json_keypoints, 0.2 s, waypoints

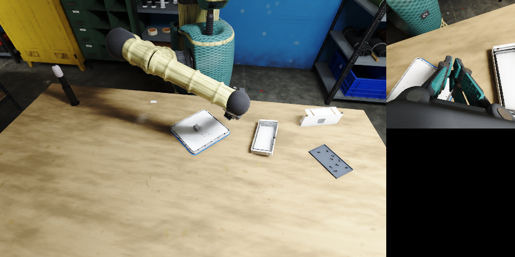R 602 -101 110, -56 30 -77, 76 56 -34, 6. Base. Camera 1205 -485 750, -65 21 -73, 32 95 -1
{"arm": {"points": [669.4, -137.2, 201.7, 591.8, -108.0, 114.0, 611.7, -93.3, 105.2]}, "base": [0.0, 0.0, 0.000]}

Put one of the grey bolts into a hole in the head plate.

{"arm": {"points": [592.0, -146.2, 210.6, 542.6, -131.1, 101.8, 559.6, -120.6, 97.5]}, "base": [0.0, 0.0, 0.001]}
